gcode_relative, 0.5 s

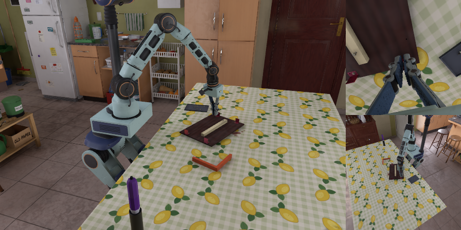R 418 357 46, 7 17 -98, -91 41 1, 5. Base. Camera 677 -1083 726, -31 85 -43, 94 33 -3

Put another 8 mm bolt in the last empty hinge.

G91 G1 X0.5 Y1.6 Z-4.1 A0.0 B0.0 C0.0 S0.0
